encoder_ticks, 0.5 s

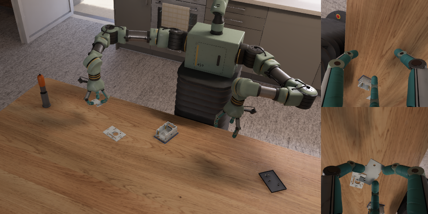R joints 99 73 -104 91 -117 101 14, 455 -492 107, 1 4 -100, -89 46 1, 41, tips 0 -32 134, 23 15 132, -22 15 132. L joints 87 51 -80 126 -121 110 87, 398 196 150, 0 -11 -99, 67 74 -9, 94, tips 0 61 150, 46 -26 151, -45 -26 151. Torso joints 291. Base. Camera 1614 310 1158, -74 -28 -61, -39 92 4
3174,2874,866,3083,722,3193,2209,41,0,-32,134,23,15,132,-22,15,132,3043,2629,1133,3478,672,3304,3037,94,0,61,150,46,-26,151,-45,-26,151,291,0,0,2048

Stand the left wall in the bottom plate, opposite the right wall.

3114,2854,965,3233,843,3139,2561,27,0,-24,130,22,9,131,-22,9,131,3039,2614,1146,3475,767,3162,2537,81,0,51,146,42,-24,147,-41,-24,147,292,0,0,2048
